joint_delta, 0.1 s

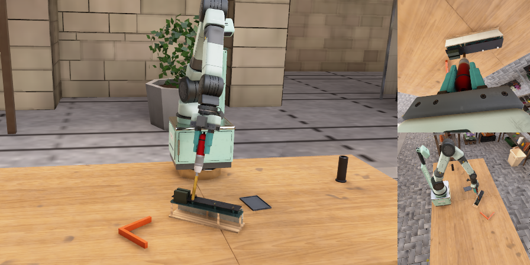R joints -14 21 -20 129 -7 17 40, 410 -85 240, 23 -17 -96, 59 81 0, 30. Camera 1820 -398 693, -94 20 -26, 20 98 3

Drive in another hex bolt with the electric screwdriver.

R383495404550444445585470
